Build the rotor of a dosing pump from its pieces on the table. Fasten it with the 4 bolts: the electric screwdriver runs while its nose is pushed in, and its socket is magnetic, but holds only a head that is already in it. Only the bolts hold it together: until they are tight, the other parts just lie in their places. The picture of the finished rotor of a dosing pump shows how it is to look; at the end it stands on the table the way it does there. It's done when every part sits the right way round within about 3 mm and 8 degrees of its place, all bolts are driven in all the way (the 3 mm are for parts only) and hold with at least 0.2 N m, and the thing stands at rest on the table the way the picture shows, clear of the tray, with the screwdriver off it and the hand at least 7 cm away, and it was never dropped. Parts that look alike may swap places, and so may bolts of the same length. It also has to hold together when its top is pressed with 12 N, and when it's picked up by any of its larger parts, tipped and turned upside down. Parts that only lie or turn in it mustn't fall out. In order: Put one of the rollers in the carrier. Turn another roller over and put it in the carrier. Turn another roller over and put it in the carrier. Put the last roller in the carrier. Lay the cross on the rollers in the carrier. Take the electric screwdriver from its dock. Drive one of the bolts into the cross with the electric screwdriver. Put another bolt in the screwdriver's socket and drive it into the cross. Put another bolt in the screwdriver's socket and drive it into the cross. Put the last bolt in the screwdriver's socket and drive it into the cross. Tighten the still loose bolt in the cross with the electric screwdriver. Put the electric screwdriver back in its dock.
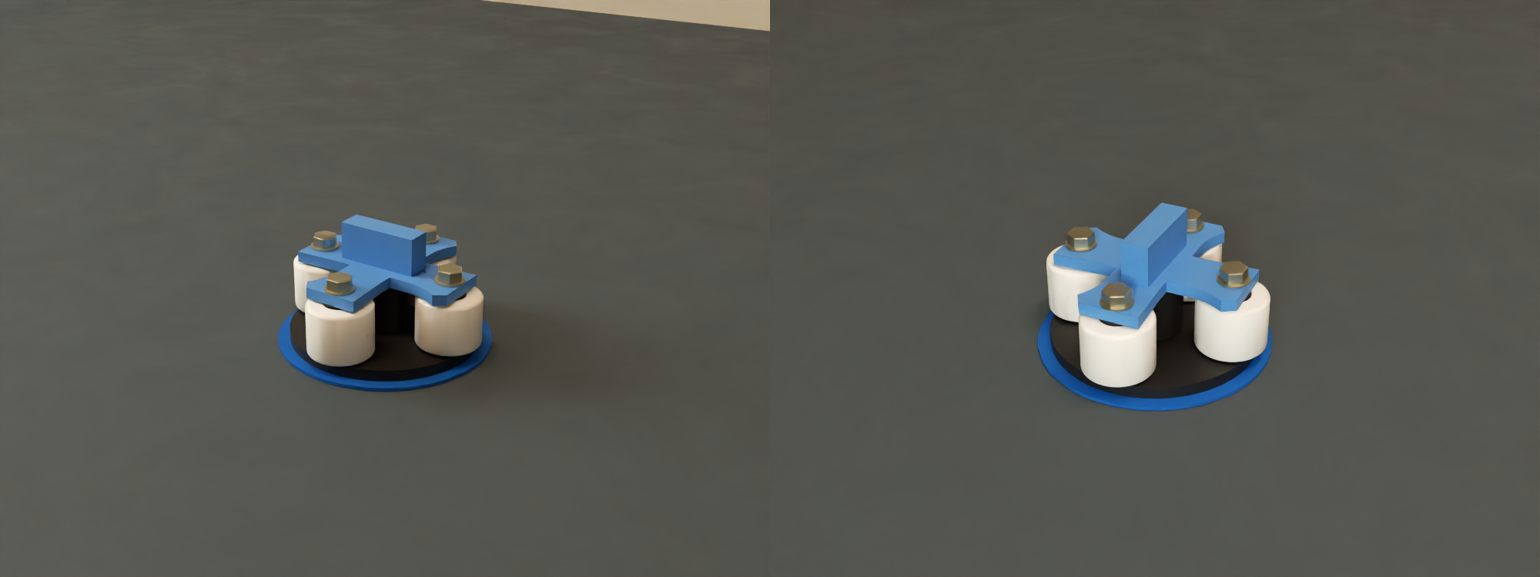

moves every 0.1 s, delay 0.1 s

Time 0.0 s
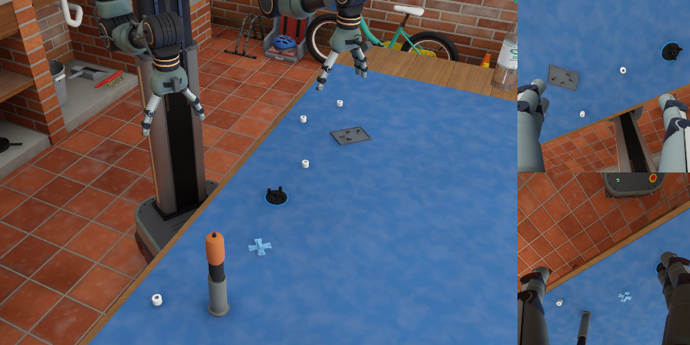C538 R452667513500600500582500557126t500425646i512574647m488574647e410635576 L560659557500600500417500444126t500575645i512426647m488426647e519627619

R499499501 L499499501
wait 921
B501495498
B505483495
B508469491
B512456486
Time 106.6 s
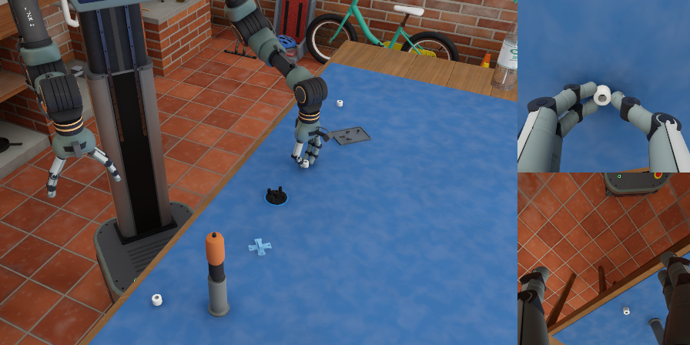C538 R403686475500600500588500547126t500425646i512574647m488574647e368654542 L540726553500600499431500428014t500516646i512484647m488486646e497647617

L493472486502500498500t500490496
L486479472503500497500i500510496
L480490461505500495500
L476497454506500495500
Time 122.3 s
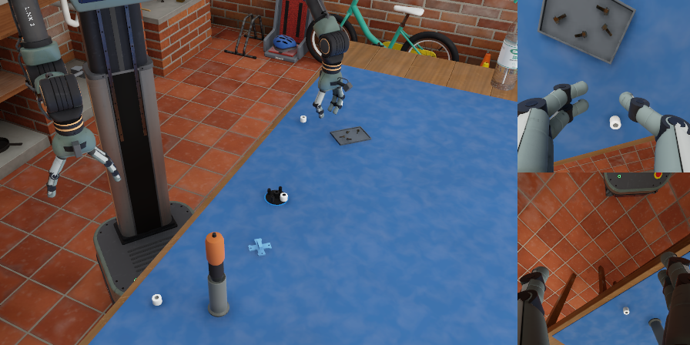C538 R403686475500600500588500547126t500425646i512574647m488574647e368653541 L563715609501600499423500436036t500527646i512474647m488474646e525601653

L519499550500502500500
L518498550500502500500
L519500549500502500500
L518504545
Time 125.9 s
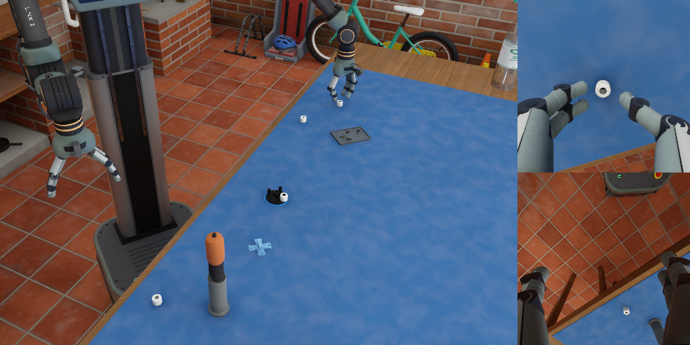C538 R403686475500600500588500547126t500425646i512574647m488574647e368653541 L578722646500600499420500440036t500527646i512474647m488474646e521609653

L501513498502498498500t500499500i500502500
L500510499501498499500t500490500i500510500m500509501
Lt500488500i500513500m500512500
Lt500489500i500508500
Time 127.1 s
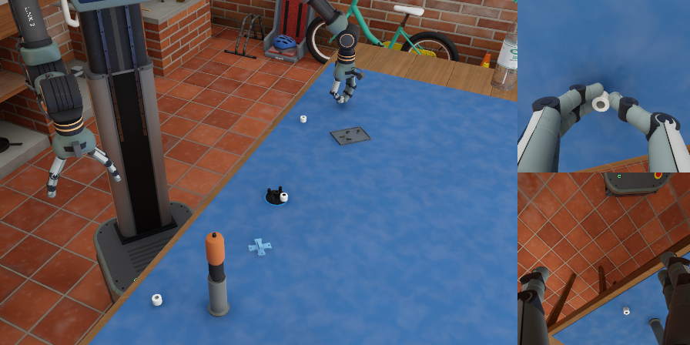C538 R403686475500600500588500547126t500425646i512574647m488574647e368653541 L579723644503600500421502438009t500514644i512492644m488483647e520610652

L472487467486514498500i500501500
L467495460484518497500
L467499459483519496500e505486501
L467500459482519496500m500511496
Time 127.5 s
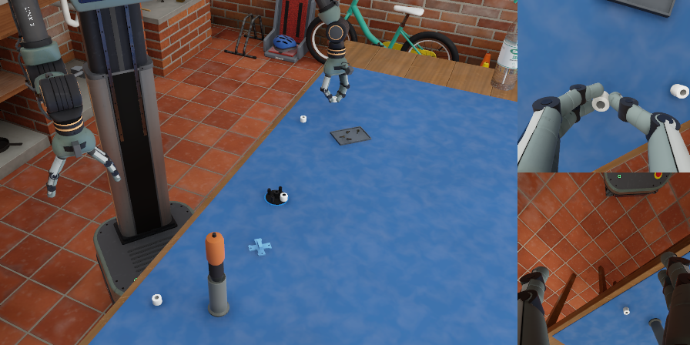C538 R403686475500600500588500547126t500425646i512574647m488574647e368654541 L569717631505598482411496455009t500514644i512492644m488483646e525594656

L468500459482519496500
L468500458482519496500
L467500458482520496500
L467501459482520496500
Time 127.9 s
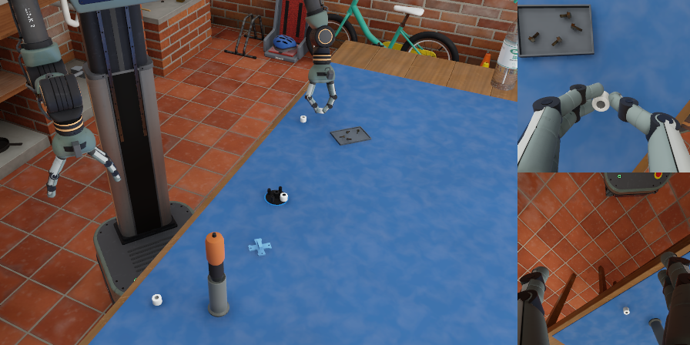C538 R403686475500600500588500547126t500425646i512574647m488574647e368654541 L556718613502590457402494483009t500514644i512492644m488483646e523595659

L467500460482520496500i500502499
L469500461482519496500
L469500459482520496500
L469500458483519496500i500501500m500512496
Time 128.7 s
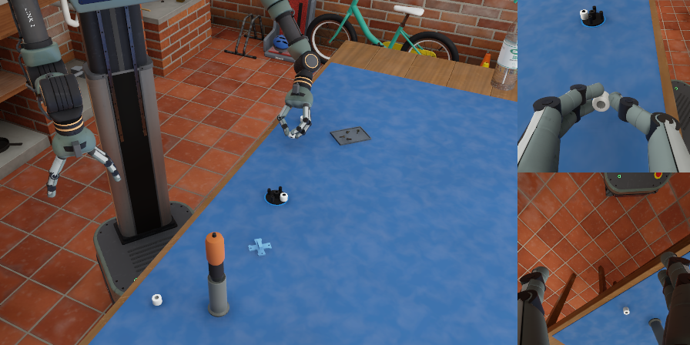C538 R403686475500600500588500547126t500425646i512574647m488574647e368654541 L529718578475559423408511538009t500514644i512492644m488484646e504624657

L468503459483519496500t500492497
L473508466485517497500
L482516478490511498500i500501500
L490521488495506499500
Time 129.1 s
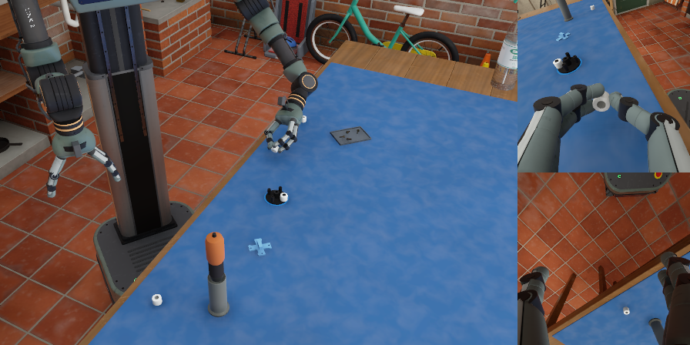C538 R403686475500600500588500547126t500425646i512574647m488574647e368654541 L516720561457542420422527557009t500514645i512493644m488484646e497639642

L495518496t500493497
L498510499t500495499m500507498
L500504501t500499500i500500499m500502500
Lt500501500i500499500m500499500
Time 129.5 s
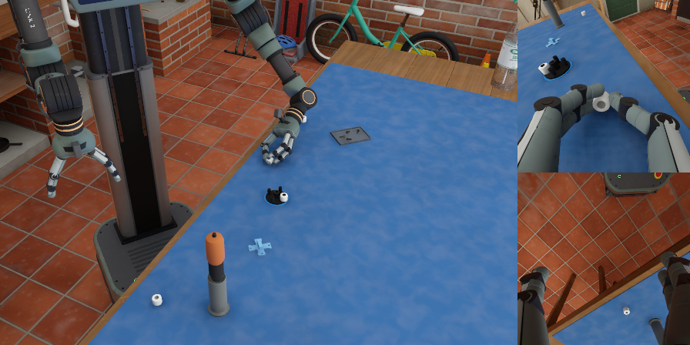C538 R403686475500600500588500547126t500425646i512574647m488574647e368654541 L514727557453539421426531559009t500514645i512493644m488484646e496645631

Lt500502500i500497500m500498500
Lt500503499i500496500m500497499
Lt500505500i500492501m500495500
Lt500505500i500491502
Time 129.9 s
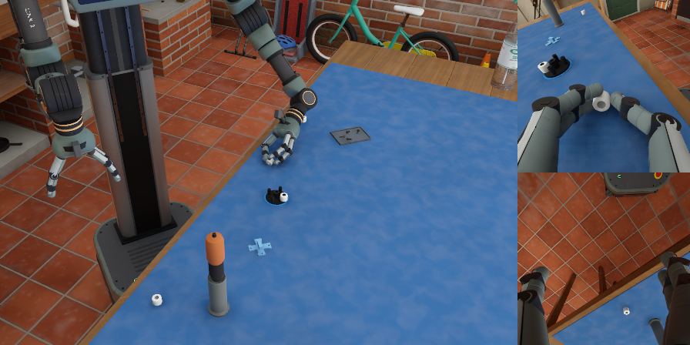C538 R403686475500600500588500547126t500425646i512574647m488574647e368654541 L514728557453539421426531559014t500516645i512491644m488481647e496645631

Li500492502m500499500
Li500494501
Lt500501500i500496501
L499499500502500499500t500505500i500494501m500497500
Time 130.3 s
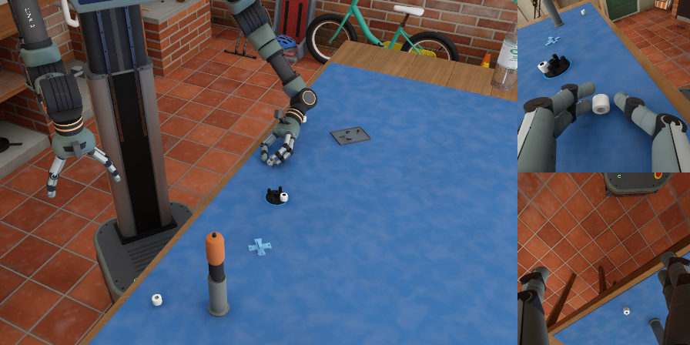C538 R403686475500600500588500547126t500425646i512574647m488574647e368654541 L514728557453539421426531559024t500521645i512482646m488478647e496645631

L498498499507500495500
L498497499514501491500i500496500
L498495498519501488500m500498500
L498495498522500486500t500503501
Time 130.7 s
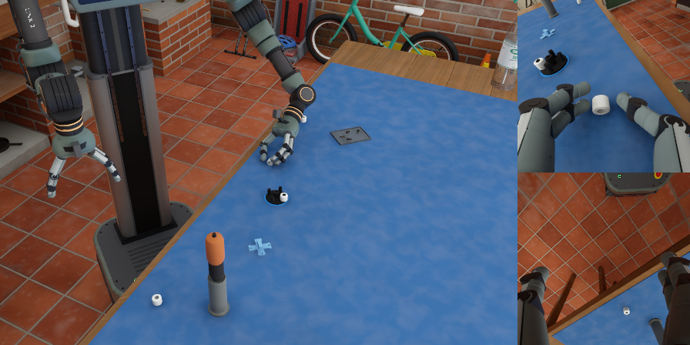C538 R403686475500600500588500547126t500425646i512574647m488574647e368654541 L514727557455550426428529563031t500524645i512476647m488476647e495643637

L498495497522500486500
L498495496522500486500
L498497496522500486500
L497500497522499485500
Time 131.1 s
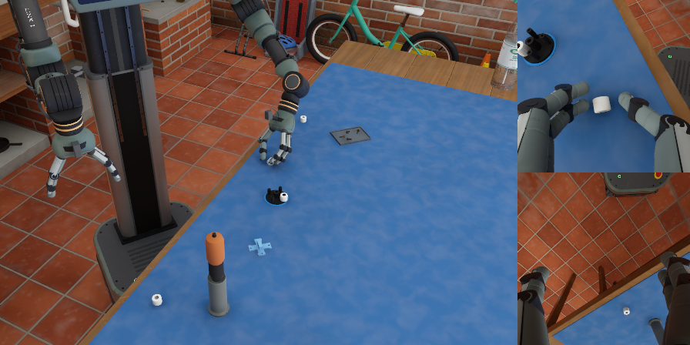C538 R403686475500600500588500547126t500425646i512574647m488574647e368654541 L513726556467578447433521572034t500527646i512475646m488475647e494640644

L498502497523499485500
L498503498524500485500t500499500
L499503498522500486500
L499503499517500489500
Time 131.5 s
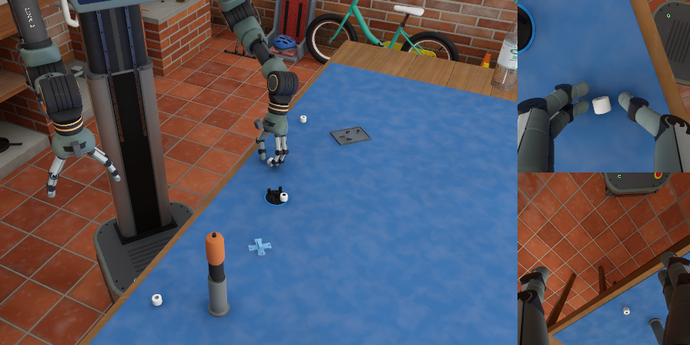C538 R403686475500600500588500547126t500425646i512574647m488574647e368654541 L513727555486596475437511577034t500526646i512475646m488475647e486646636

L500503500511500493500t500501500
L500502501
hold
hold
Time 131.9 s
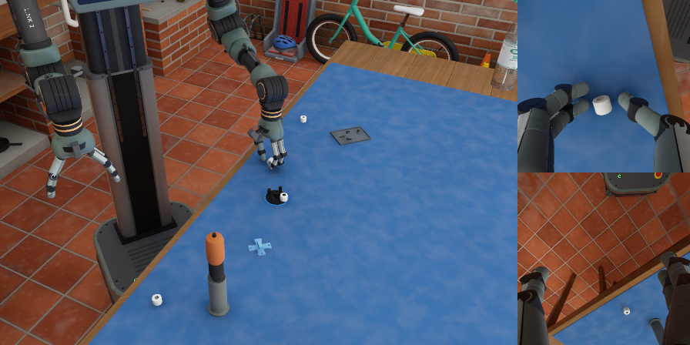C538 R403686475500600500588500547126t500425646i512574647m488574647e368654541 L513727555497600492437504577034t500526645i512475646m488475647e479651628

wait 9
Lt500501500
hold
hold
hold
hold
Lt500502501
hold
hold
hold
hold
hold
hold
hold
L500501502500502500500
L501501502500503500500t500497501i500504500m500504500
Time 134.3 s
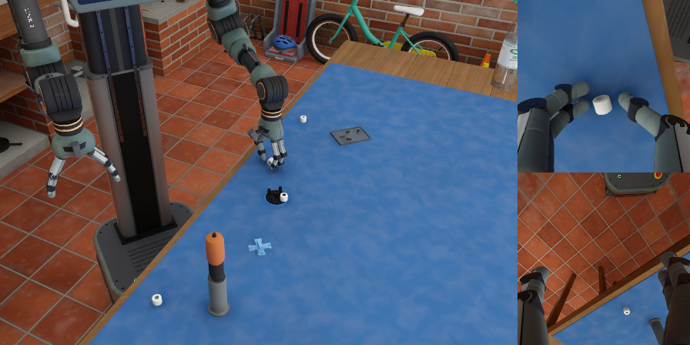C538 R403686475500600500588500547126t500425646i512574647m488574647e368654541 L513727555497600492437504577034t500526645i512475646m488475647e479651627

Lt500488500i500512500m500512500
Lt500496499i500502499m500503499
Lt500491497i500505498m500506498
L501501500t500488495i500508497m500508497
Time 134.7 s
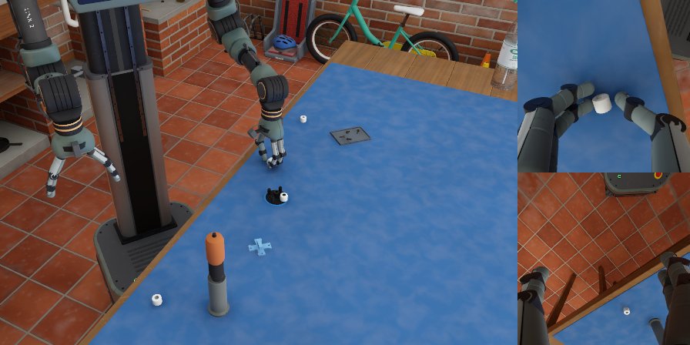C538 R403686475500600500588500547126t500425646i512574647m488574647e368654541 L513727555497600493438504579021t500520646i512482646m488482647e479651627

Lm500509498
hold
Lt500495499i500503500m500509498
L499499501499500500500
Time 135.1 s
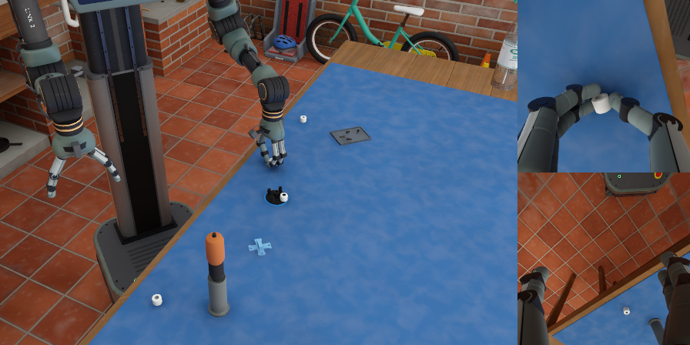C538 R403686475500600500588500547126t500425646i512574647m488574647e368654541 L514728555497600492439504579011t500514643i512489644m488483646e479651627

L499496502496500503500i500501500m500510497
L500494502491500506500t500494499i500502500m500510497
L501495503484500510500t500493498
L501498504479501513500m500510497
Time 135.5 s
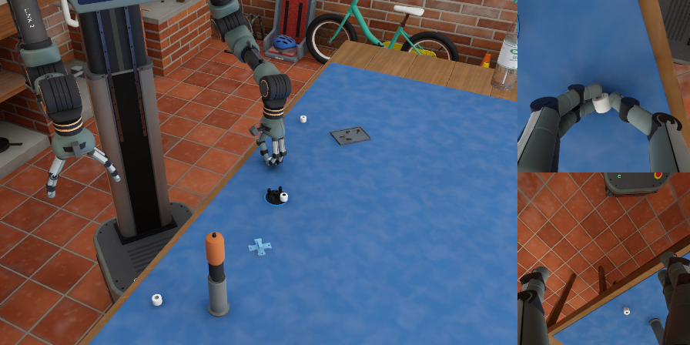C538 R403686475500600500588500547126t500425646i512574647m488574647e368654541 L514727555493599486439507579010t500514644i512490644m488483646e482649631

L502498505477500515500t500493497m500511496
L502498505477500516500i500501500m500512496
L502499504477500515500
L502501503478499514500t500493498
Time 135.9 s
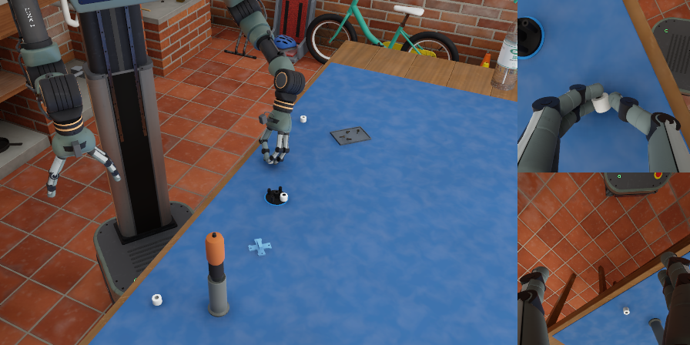C538 R403686475500600500588500547126t500425646i512574647m488574647e368654541 L514726556473586457436517575009t500514644i512492644m488483647e493641642

L502502504478499515500i500501500
L502502503477500515500
L502503501479500513500m500512496
L501504500484499509500i500501500
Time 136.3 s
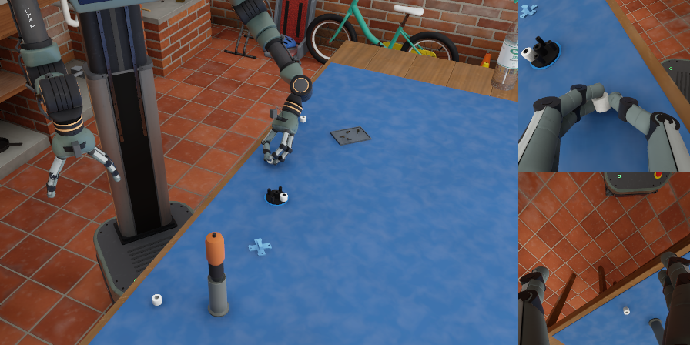C538 R403686475500600500588500547126t500425646i512574647m488574647e368654541 L515727557457562434431526568009t500514645i512493644m488483647e496641640

L499503500491500504500t500497499m500505499
L498501501497500501500t500501500i500499500m500499500
Lt500502500i500497500m500498500
Lt500503500i500496500m500497499
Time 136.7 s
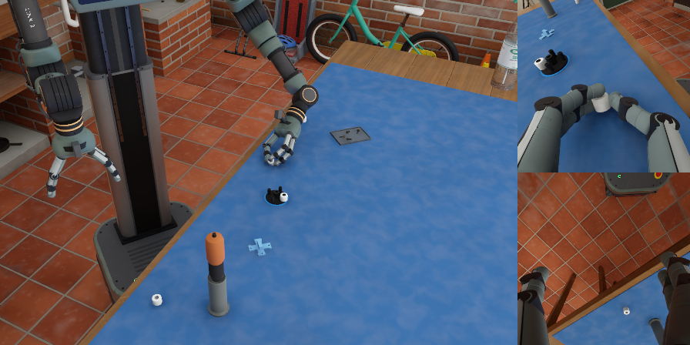C538 R403686475500600500588500547126t500425646i512574647m488574647e368654541 L515728557453546425429530563009t500514645i512493644m488483647e496644633

Lt500504500i500495500m500497499
Lt500505500i500492501m500496500
Lt500505500i500491502m500498500
Lt500504501m500500501
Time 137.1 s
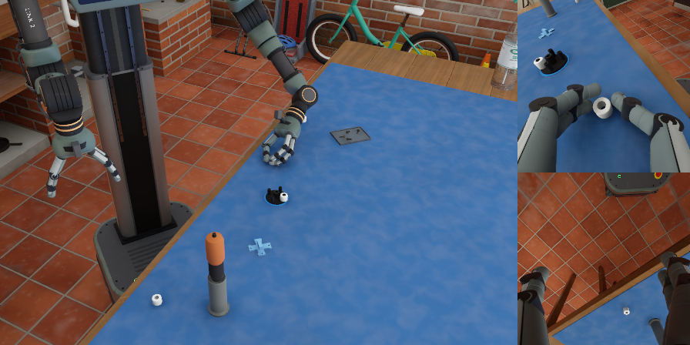C538 R403686475500600500588500547126t500425646i512574647m488574647e368654541 L515728556453547425428530563017t500518645i512488644m488479646e496644634

L499498501506500497500t500510501i500490502m500496500
L499496500514501492500t500511501i500492501
L498495500520501488500t500511501
L497494500522501485500t500510501
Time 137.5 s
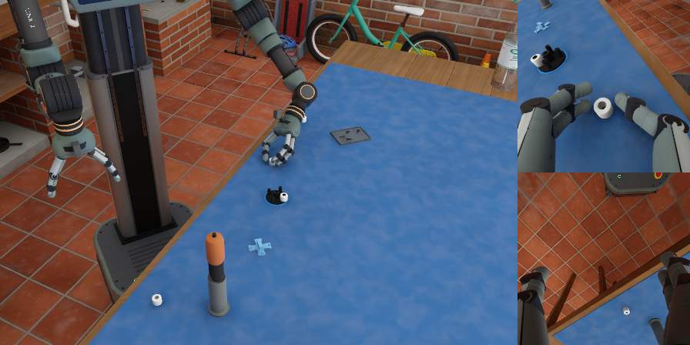C538 R403686475500600500588500547126t500425646i512574647m488574647e368654541 L515727556455556430430527566029t500523645i512478646m488476647e496642638

L498494500523500485500i500498500m500499500
L499495498523500485500
L499497498524500485500t500497500
L499499498525500484500t500495500
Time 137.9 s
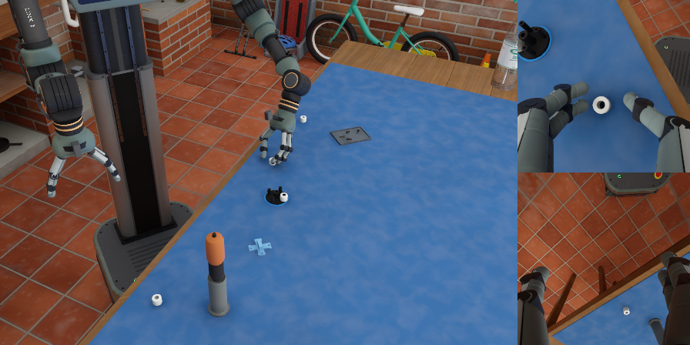C538 R403686475500600500588500547126t500425646i512574647m488574647e368654541 L515726557470583454436518575041t500533646i512474647m488474646e495640643

L500500498526500483500
L500501498525500484500t500497500
L499502499522500486500
L499501500515500491500
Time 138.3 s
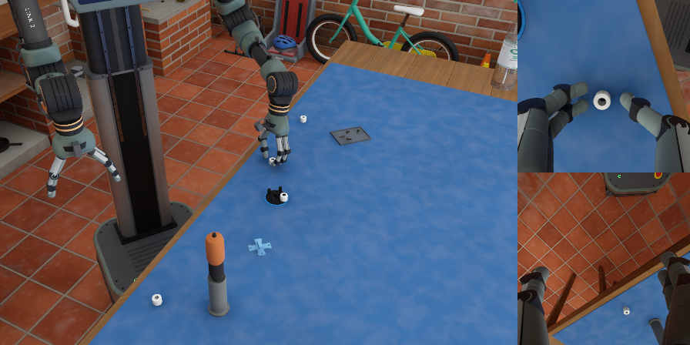C538 R403686475500600500588500547126t500425646i512574647m488574647e368654541 L515726556491599486439505579037t500528646i512474647m488474646e485648632

hold
L499500502502501499500
hold
hold
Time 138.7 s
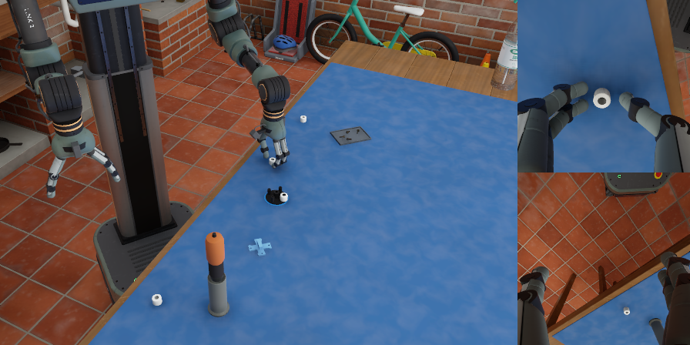C538 R403686475500600500588500547126t500425646i512574647m488574647e368654541 L515727557499600500439500579036t500527646i512474647m488474646e479652625

hold
hold
hold
hold
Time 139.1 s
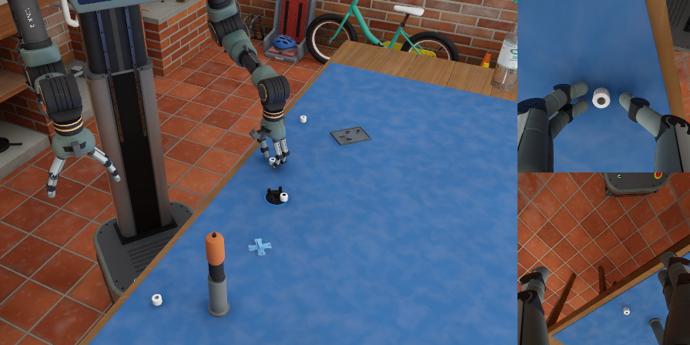C538 R403686475500600500588500547126t500425646i512574647m488574647e368654541 L515727557499600500439500579036t500527646i512474647m488474646e479652625

hold
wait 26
L501499502
Lt500495500i500505500m500505500
hold
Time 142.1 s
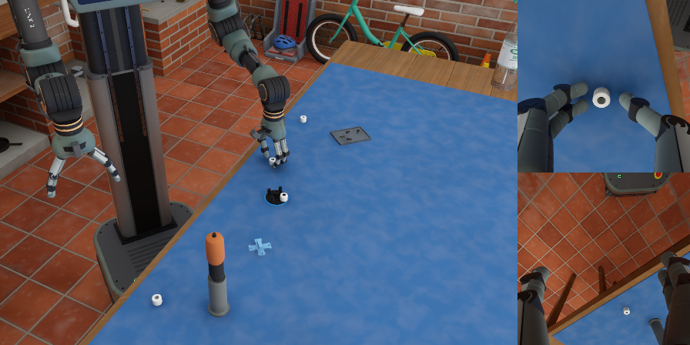C538 R403686475500600500588500547126t500425646i512574647m488574647e368654541 L516727557499600500439500579036t500527646i512474647m488474646e479652625

Lt500495500i500505500
Lt500495500i500505500m500505500
Lt500495500i500505500m500505500
Lt500495500i500505500m500505500
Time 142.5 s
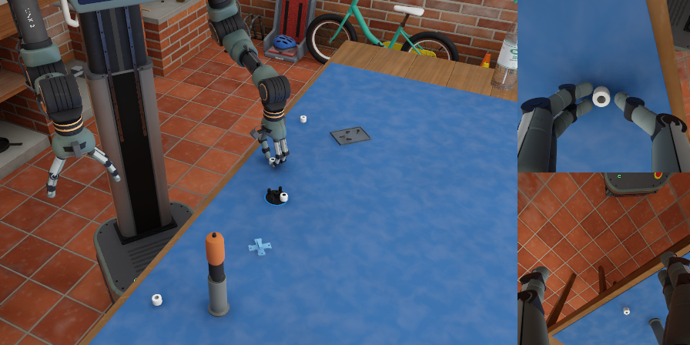C538 R403686475500600500588500547126t500425646i512574647m488574647e368654541 L516727557499600500439500579023t500521646i512480647m488480646e480651625

Lt500495500i500505500m500505500
Lt500495500i500505500m500505500
Lt500495500i500505500m500505500
Lt500499500i500501500m500501500
Lt500495498i500503499m500503499
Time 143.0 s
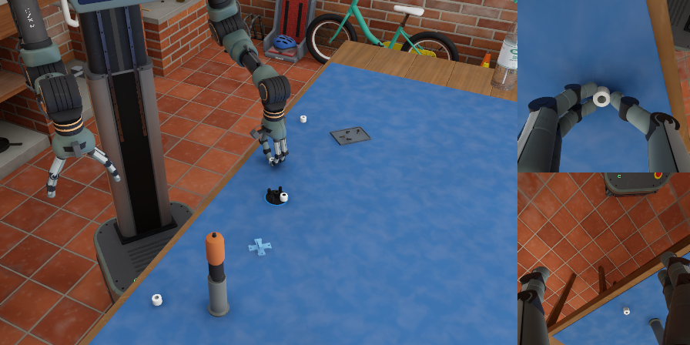C538 R403686475500600500588500547126t500425646i512574647m488574647e368654541 L516727557499600500439500579013t500515646i512485647m488485647e480651625

Lt500491496i500506497m500506497
Lt500489495i500508497m500508497
Li500508497m500508497
L499495501t500489496i500508497m500509497
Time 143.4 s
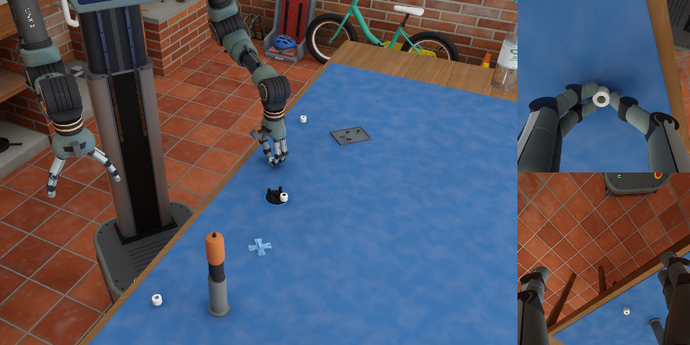C538 R403686475500600500588500547126t500425646i512574647m488574647e368654541 L516727557499600500439500579011t500514645i512486646m488486646e480651625

L500488501
L500481497499500499500
L499474489498500499500
L497477476497500498500
